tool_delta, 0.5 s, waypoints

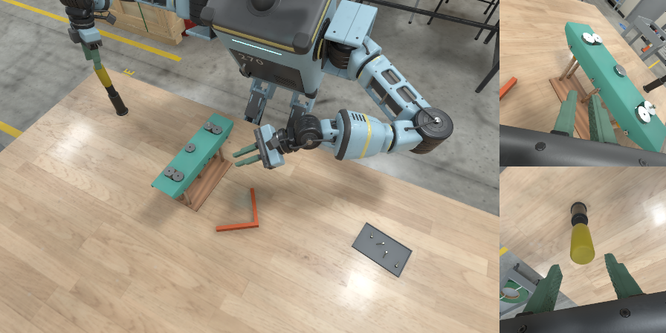R -543 653 854, -16 98 -15, 68 0 -74, 58. L -47 710 485, -89 46 -8, -25 -32 91, 17. Base. Camera 901, -2 84 54, 100 2 0

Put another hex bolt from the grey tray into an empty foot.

R500500500 L493410468523483468503 B500500500
